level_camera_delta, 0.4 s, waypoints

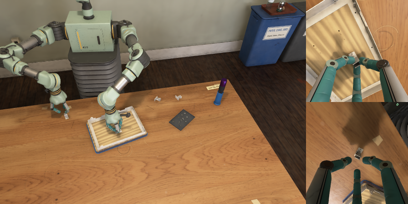R -531 1088 944, 0 100 0, 88 0 47, 32, tips 0 -24 147, 21 12 147, -21 12 146. L -190 1111 817, 14 99 -9, 43 -14 -89, 11, tips 0 13 145, 13 -7 145, -11 -7 145. Base. Camera 1165, 1 73 68, 100 -2 0

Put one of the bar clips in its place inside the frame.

R500500500500500500499t500500500i500500500m500500500 L499507501489500496489t500497499i485505492m511502495 B500500500
